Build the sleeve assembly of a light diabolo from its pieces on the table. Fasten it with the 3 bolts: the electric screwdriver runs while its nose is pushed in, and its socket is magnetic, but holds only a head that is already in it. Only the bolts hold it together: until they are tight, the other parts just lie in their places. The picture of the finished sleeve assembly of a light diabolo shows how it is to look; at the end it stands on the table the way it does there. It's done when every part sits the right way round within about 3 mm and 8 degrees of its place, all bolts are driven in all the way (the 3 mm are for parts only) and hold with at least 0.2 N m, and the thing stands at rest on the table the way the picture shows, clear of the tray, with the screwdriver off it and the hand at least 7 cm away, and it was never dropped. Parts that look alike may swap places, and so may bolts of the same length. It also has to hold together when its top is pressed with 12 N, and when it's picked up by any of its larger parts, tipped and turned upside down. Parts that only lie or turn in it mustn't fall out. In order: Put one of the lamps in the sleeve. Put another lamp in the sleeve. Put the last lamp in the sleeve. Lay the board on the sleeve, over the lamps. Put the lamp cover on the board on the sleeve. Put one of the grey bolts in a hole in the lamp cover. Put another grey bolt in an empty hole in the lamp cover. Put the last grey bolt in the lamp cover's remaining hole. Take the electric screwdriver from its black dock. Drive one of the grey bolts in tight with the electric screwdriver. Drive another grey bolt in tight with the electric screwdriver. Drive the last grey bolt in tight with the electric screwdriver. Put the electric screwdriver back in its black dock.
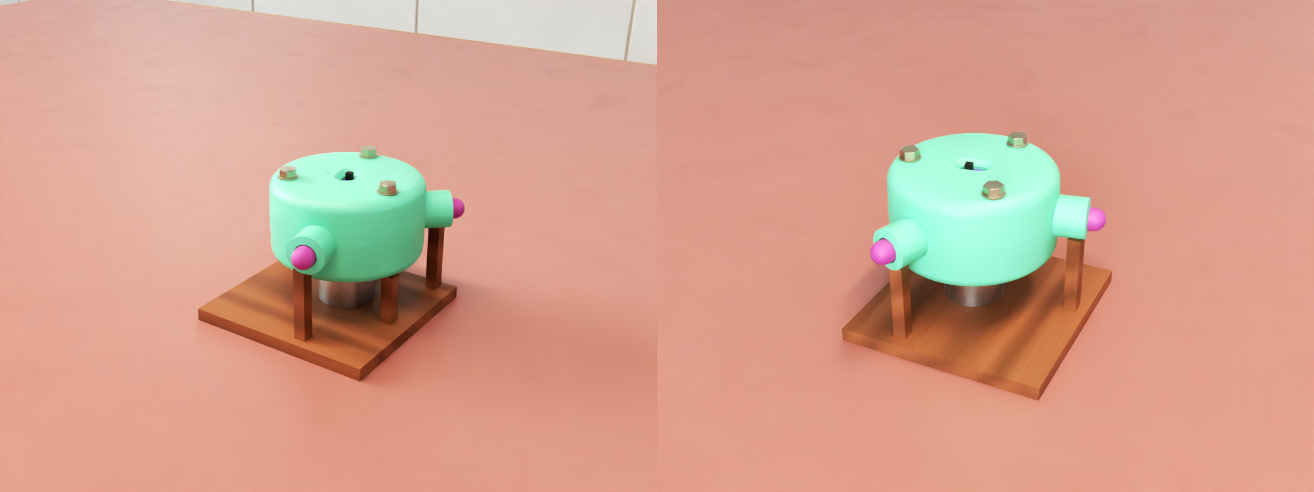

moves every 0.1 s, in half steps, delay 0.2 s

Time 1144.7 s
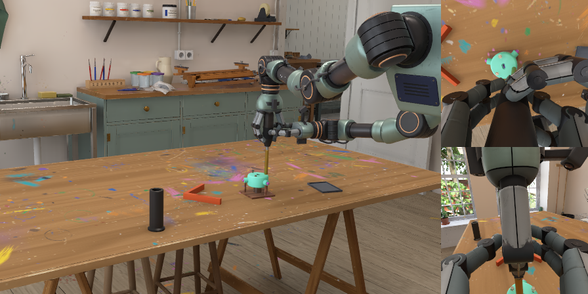C513 R542589709405499470470500595030t500477645i512524647m488525647e648571668 L540594710500600501594500533024t500521645i512480647m488479647e569542635

Rt500501500i500499500m500499500
Rt500499500i500501500m500501500
Rt500498500i500503500m500502500 Li500504499
Rt500496500i500504500m500504500
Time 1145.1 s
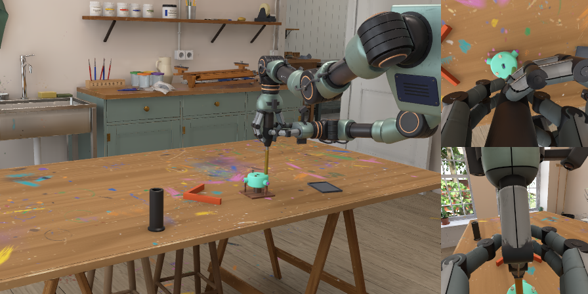C513 R542589709405499470470500595030t500477645i512524647m488525647e648571668 L540594710500600501594500533024t500521645i512480647m488479647e569542635

Rt500495500i500504500m500505500
Rt500492500i500505500m500505500
hold
hold
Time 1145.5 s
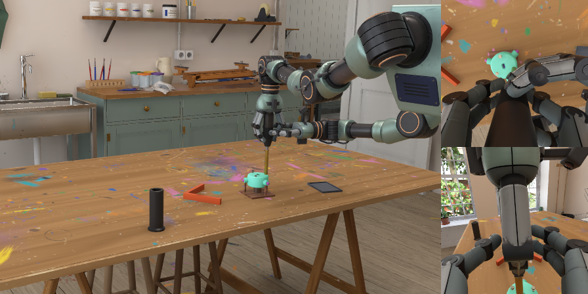C513 R542589709405499470470500595038t500473646i512528647m488529647e648572668 L540594710500600501594500533024t500521645i512480647m488479647e569542635

hold
Rt500496500i500504500m500504500
Rt500494500i500506500m500506500
hold
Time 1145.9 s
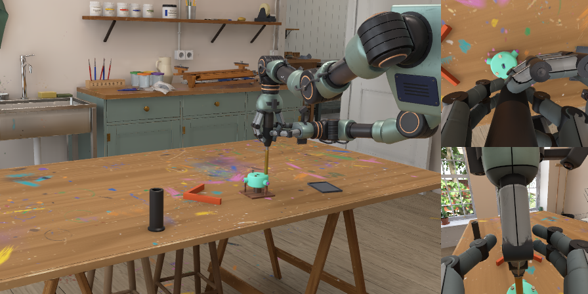C513 R542589710405499470470500595047t500467646i512532647m488532647e648572668 L540594710500600501594500533024t500521645i512480647m488479647e569542635

hold
hold
hold
hold
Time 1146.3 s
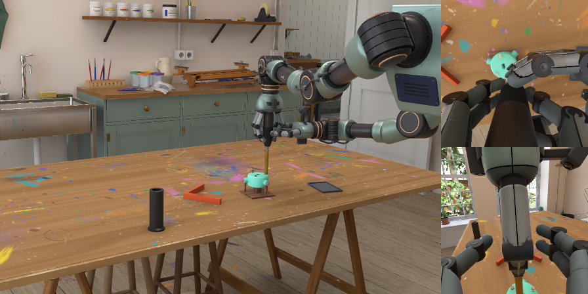C513 R542589710405499470470500595058t500462646i512537647m488537647e648571668 L540594710500600501594500533024t500521645i512480647m488479647e569542635

R507498498
R516498502
R531498507
R540498513
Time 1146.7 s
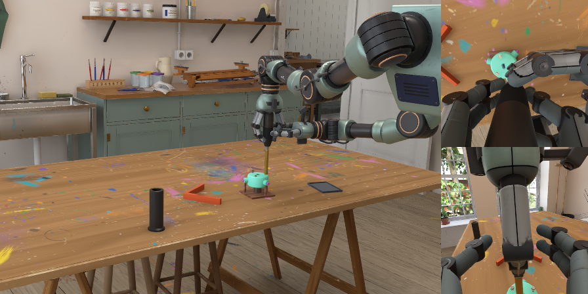C513 R542589710405499470470500595059t500461646i512537647m488537647e649572668 L540594710500600501594500533024t500521645i512480647m488479647e569542635

R542506513501502496500
R533514510505506493500
R514530507507510488500
R494544504508512484500
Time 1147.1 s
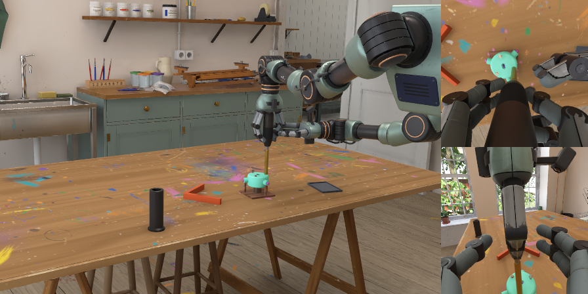C513 R549590712404500470470500596059t500461646i512537647m488537647e654575668 L540594710500600501594500533024t500521645i512480647m488479647e569542635

R477560500510516478500
R465570496514520473500
R461572496514520473500
R461566496513518475500
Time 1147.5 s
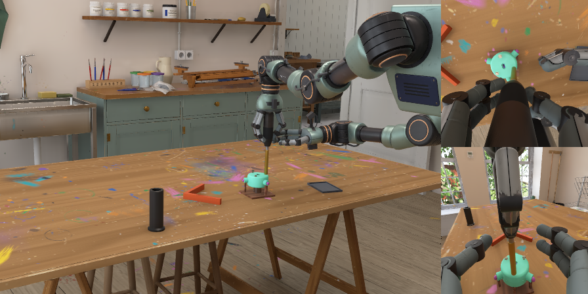C513 R549599714403513479479497598059t500461646i512537647m488537647e655577665 L540594710500600501594500533024t500521645i512480647m488479647e569542635

R467556498511514481500
R475544497507510486500
R484530498503506492500
R486522497501504496500
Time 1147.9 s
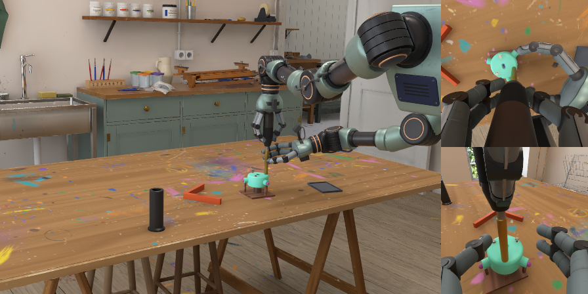C513 R541614714405530493490491599059t500461646i512537647m488537647e649575661 L540594710500600501594500533024t500521645i512480647m488479647e569542635

R490514498
R495510496
R497504497
R499502497
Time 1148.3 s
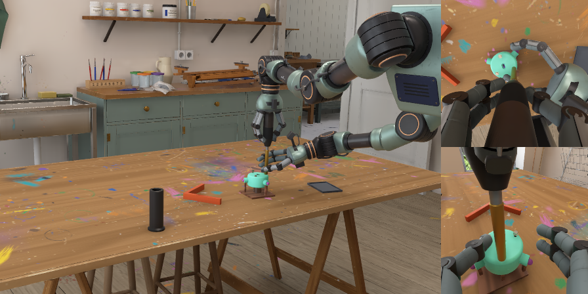C513 R538620714406534496493490599059t500461646i512537647m488537647e646573663 L540594710500600501594500533024t500521645i512480647m488479647e569542635

hold
hold
R501498498
hold
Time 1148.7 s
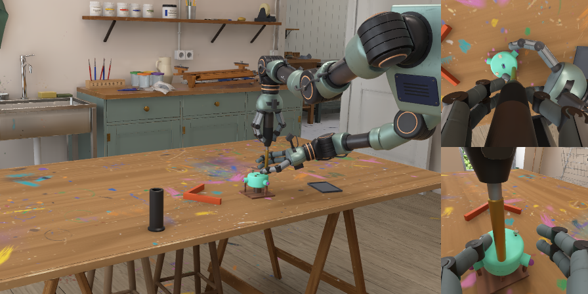C513 R537621714406534496493490599059t500461646i512537647m488537647e645572664 L540594710500600501594500533024t500521645i512480647m488479647e569542635

hold
hold
hold
hold
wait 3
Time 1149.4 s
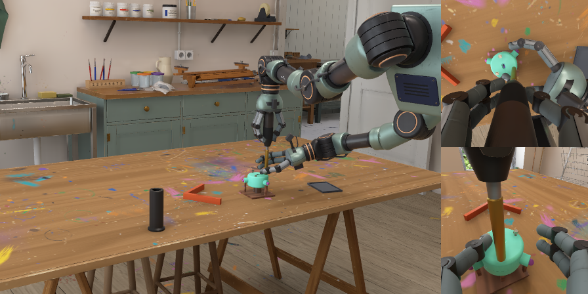C513 R537621714406534496493490599059t500461646i512537647m488537647e645572664 L540594710500600501594500533024t500521645i512480647m488479647e569542635

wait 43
R503500499
R503504499
R501506498
R501506496
R501506496
R503508497
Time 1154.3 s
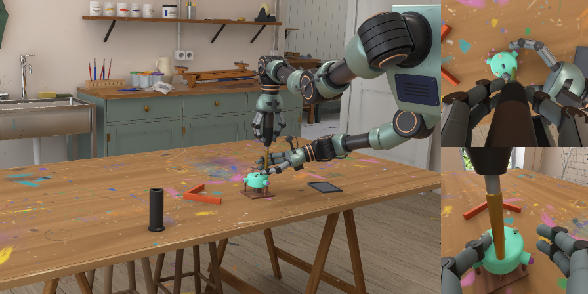C513 R537622714406534497493490599059t500461646i512537647m488537647e644571665 L540594710500600501594500533024t500521645i512480647m488479647e569542635

R503508497
R503510497
Rt500499500
hold
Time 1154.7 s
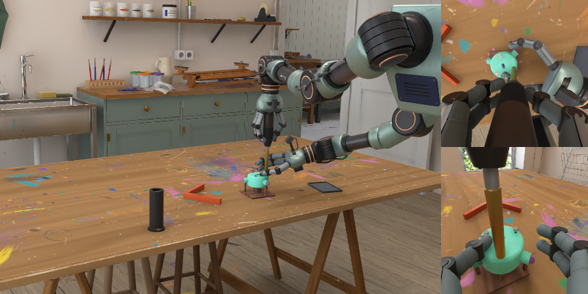C513 R537623714406533496493490599059t500462645i512537647m488537647e644570666 L540594709500600501594500533024t500521645i512480647m488479647e569542635

hold
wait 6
L499500497t500490497i500508498m500507498
L498498499t500488496i500509497m500509497
Rt500499501 L498492499
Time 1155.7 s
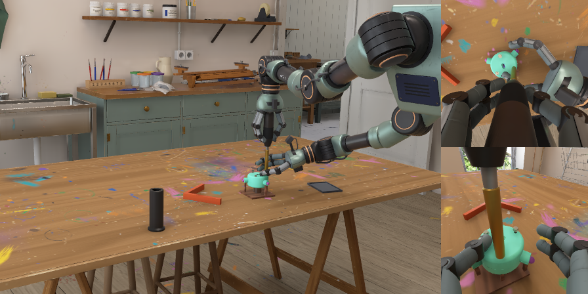C513 R537623714406533496493491599059t500461645i512537647m488537647e644569667 L540594709500600501594500533024t500521645i512480647m488479647e569542635

L499484497i500509497
L499476497
L501472498
L501476498
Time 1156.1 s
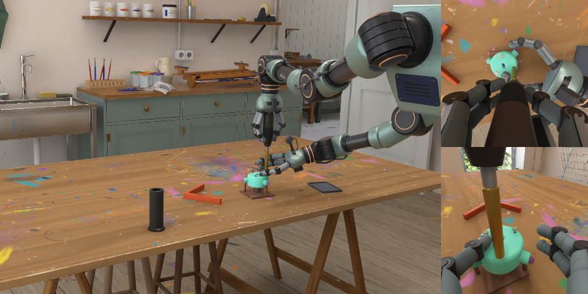C513 R537623714406533496493491599060t500460646i512537647m488537647e644569667 L540594710500600501594499533024t500520645i512480647m488480646e568541635

L500482500
Rt500499500
R502508494 L501494498
R502506494
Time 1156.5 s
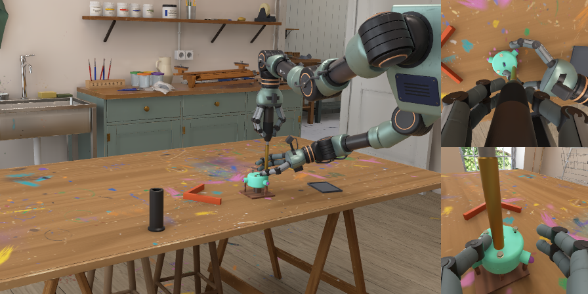C513 R537623714406533496493491599059t500461646i512537647m488537647e644569667 L540589710500600501594499533024t500520645i512480647m488480646e568540635

R504500495 Lt500489496i500510497
R504492495
R505482493
R513470494
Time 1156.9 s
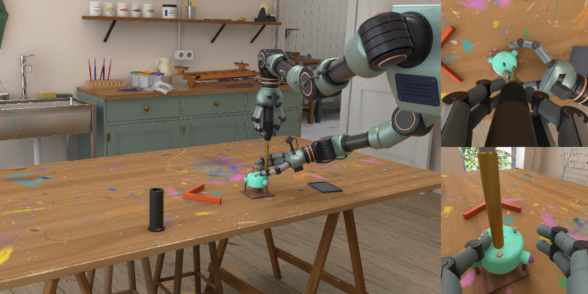C513 R537623714406533496493491599060t500461646i512537647m488537647e644570666 L540589710500600501594499533022t500519645i512480647m488481646e568540635

R525464496t500501500
R537462499499498502500 L504496495
R542458501499496504500
R540452500497492509500
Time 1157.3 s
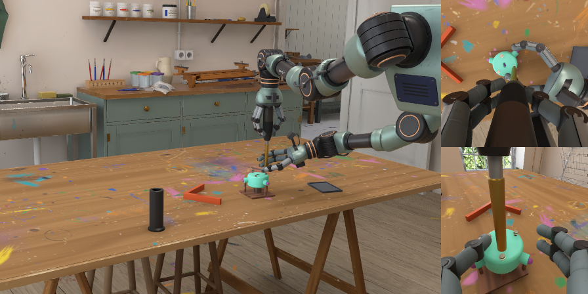C513 R539618714406534496493490599060t500460646i512537647m488537647e647574661 L539589710500600501594499533022t500520645i512480647m488481646e568540635

R537442497494488515500
R538432495490482522500 L499496496
R536426494486476527500 L497496490
R537426497485474529500 L491498484
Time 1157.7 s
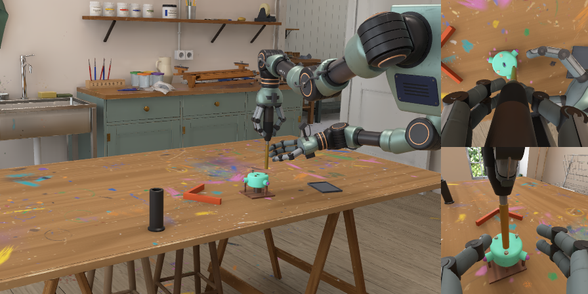C513 R547609714405528491488492599059t500461646i512537647m488537647e654579659 L540589710500600501594499533022t500520645i512480647m488481646e568540635

R535430498488476527500 L488498481
R527446497490482522500 L484498479
R514460497493486514500 L484498479
R506478496495492507500 L485498482
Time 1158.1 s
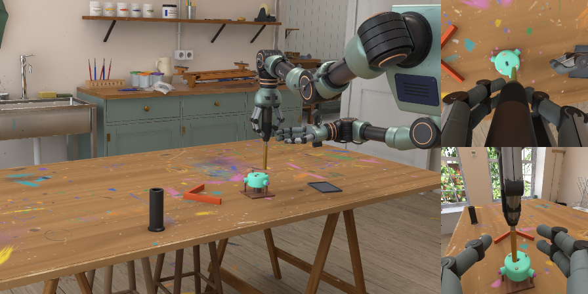C513 R555594713404509473473497596059t500461646i512537647m488537647e659578665 L538590708500600501594499533022t500520645i512480647m488481646e568543634

L490498486
R501496496499500502500 L495496490
hold
hold
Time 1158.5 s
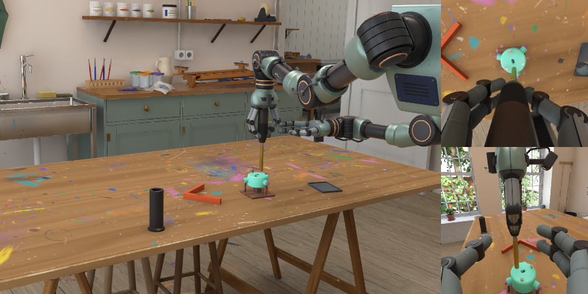C513 R557589713406501467467499594059t500461646i512537647m488537647e659577668 L535590705500600501594499533022t500520645i512480647m488481646e567545632

hold
hold
Lm500508498
hold
Lt500488496
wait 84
Lm500507498
hold
hold
hold
hold
hold
hold
hold
hold
hold
hold
hold
hold
hold
hold
hold
hold
hold
hold
hold
hold
B505500500
B516499500
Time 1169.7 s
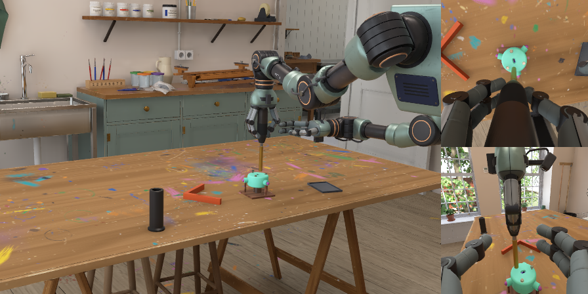C513 R557589713406501467467499594059t500461646i512537647m488537647e659577668 L534590705500600501594499533022t500519645i512480647m488481646e567546632

B527498500
B529498500
B520499500
hold
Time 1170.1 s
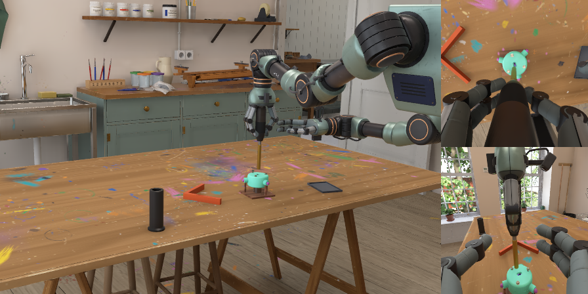C513 R554588716406501467467498594059t500461646i512537647m488537647e656577673 L532589708500600501594499533022t500519645i512480647m488481646e564545637

hold
hold
R505494493
hold
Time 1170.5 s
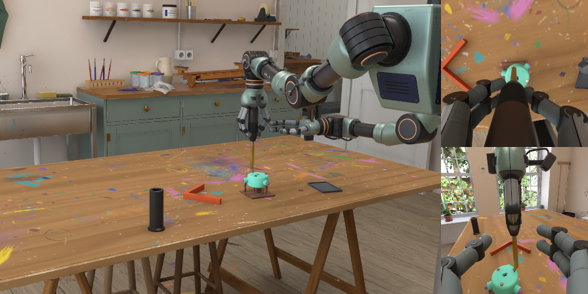C513 R550589723406501467467499594059t500461646i512537647m488537647e653577677 L528590715501600500594499533022t500519645i512480647m488481646e561546641

hold
hold
L502492494
hold
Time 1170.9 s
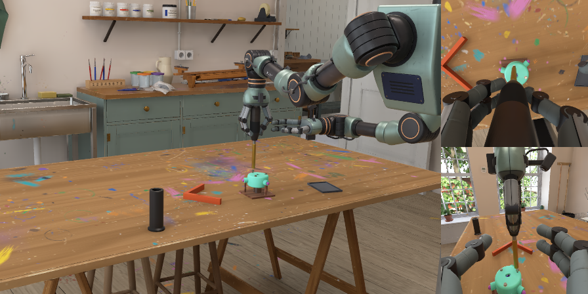C513 R551589722406501467467499594059t500461646i512537647m488537647e653577677 L529590714501600500594499533022t500519645i512480647m488481646e561545641

hold
hold
hold
hold
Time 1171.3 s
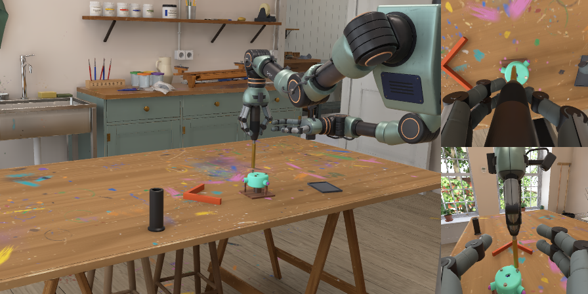C513 R551588721406501467467499594059t500461646i512537647m488537647e653577677 L529590713500600501594499533022t500519645i512480647m488481646e561546641

hold
hold
hold
hold
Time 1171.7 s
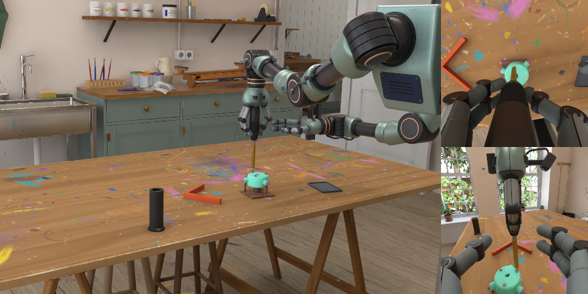C513 R551589722406501467467499594059t500461646i512537647m488537647e653577677 L529590714500600501594499533022t500519645i512480647m488481646e561545641

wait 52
Lt500490496i500509497m500506498
L501496498
L501498498
L501500498t500491497i500508497m500505499
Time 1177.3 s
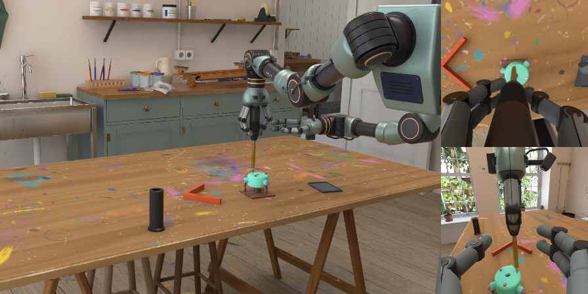C513 R551589722406501467467499594059t500461646i512537647m488537647e653577677 L529590714500600501594499533022t500519645i512480647m488481646e561546641

L503500499
L503500499
hold
L501498496
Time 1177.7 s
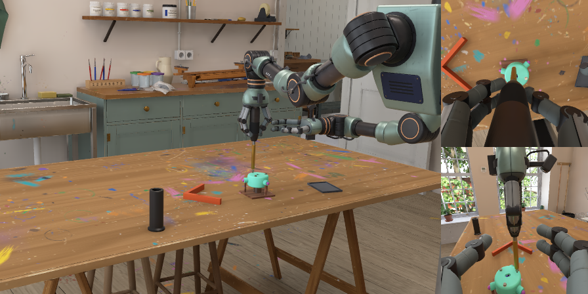C513 R551589722406501467467499594059t500461646i512537647m488537647e653577677 L529591714500600501594499533022t500519645i512480647m488480647e561545642

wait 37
Li500507498
hold
hold
hold
hold
hold
hold
hold
hold
hold
hold
hold
hold
hold
hold
hold
hold
hold
hold
hold
hold
hold
hold
hold
hold
hold
hold
hold
hold
hold
hold
Lt500492497
hold
L501498496
hold
L503500497
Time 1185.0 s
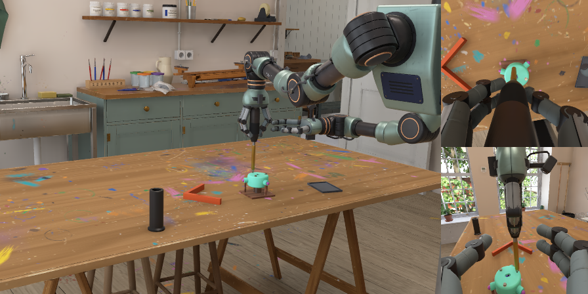C513 R551589722406501467467499594059t500461646i512537647m488537647e653577677 L529591714500600501594499533022t500520645i512480647m488480647e561545641

hold
hold
L501498496
L501500498
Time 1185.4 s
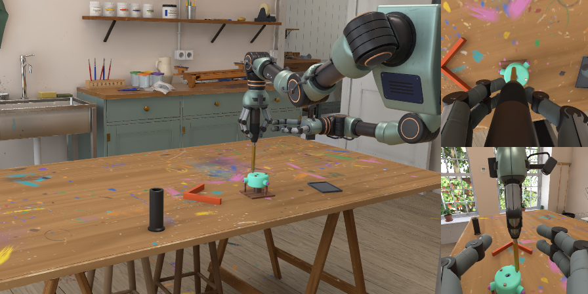C513 R551589722406501467467499594059t500461646i512537647m488537647e653577677 L529592714500600501594499533022t500520645i512480647m488480647e561545641

hold
L501496496
hold
hold
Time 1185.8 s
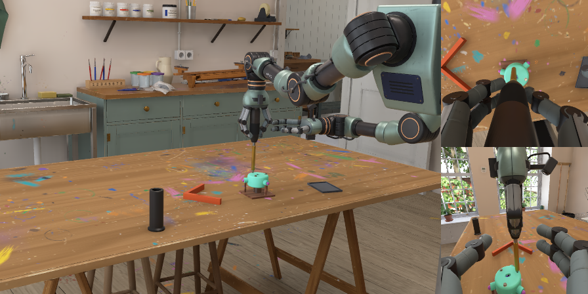C513 R551588722406501467467499594059t500461646i512537647m488537647e653577677 L529592714500600501594500533022t500519645i512480647m488480647e561545642

hold
hold
hold
hold
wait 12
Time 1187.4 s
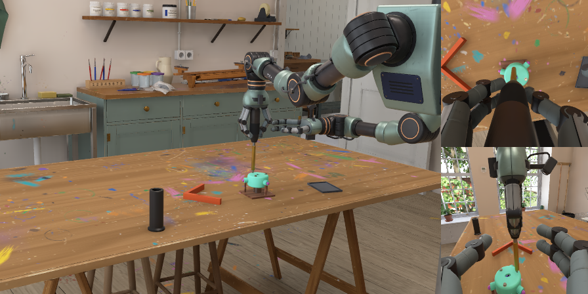C513 R551589722406501467467499594059t500461646i512537647m488537647e653577677 L529592714500600501594499533022t500519645i512480647m488480647e561545642

Lt500493498
R496496494
R488494491t500501500m500499500
R476490489
R465488485499500502500
R459490483
R458492480 Lt500492497
